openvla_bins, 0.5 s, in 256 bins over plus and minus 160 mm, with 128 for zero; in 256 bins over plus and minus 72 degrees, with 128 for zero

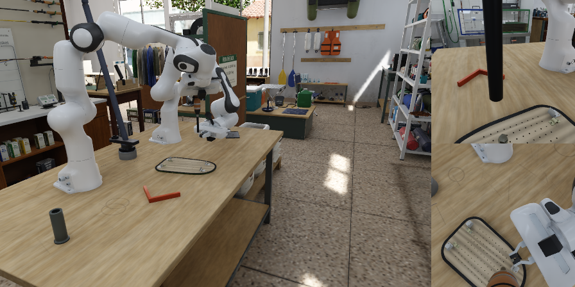R -91 -224 1438, -21 61 76, 92 -13 36, 33. L -69 -41 1534, -63 39 -67, -77 -19 61, 2. Camera 605, -2 -95 -32

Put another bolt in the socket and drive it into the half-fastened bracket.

128 128 128 128 128 128 73 120 132 118 128 128 128 14
